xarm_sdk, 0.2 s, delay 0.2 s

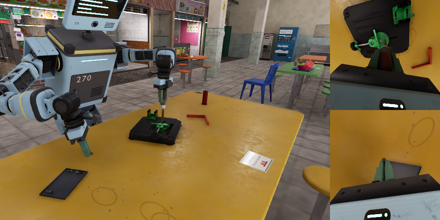R 574 -335 88, 19 16 -97, 77 -63 5, 4. L 555 150 191, 0 0 -100, -1 100 0, 30. Base. Camera 1229 -688 529, -58 74 -35, 78 63 3
right.set_servo_cartesian([573.9, -335.5, 88.0, 177.1, -13.9, 51.6])
right.set_gripper_position(30)
left.set_servo_cartesian([554.9, 149.9, 190.9, 179.9, 0.0, -179.4])
left.set_gripper_position(230)
base.move(0.0, 0.0, 0.0)

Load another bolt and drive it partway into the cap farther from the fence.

right.set_servo_cartesian([549.8, -240.9, 110.0, 180.1, -24.6, 65.2])
right.set_gripper_position(0)
left.set_servo_cartesian([555.4, 150.7, 184.5, 180.0, 0.1, -179.4])
left.set_gripper_position(6)
base.move(0.0, 0.1, 0.0)
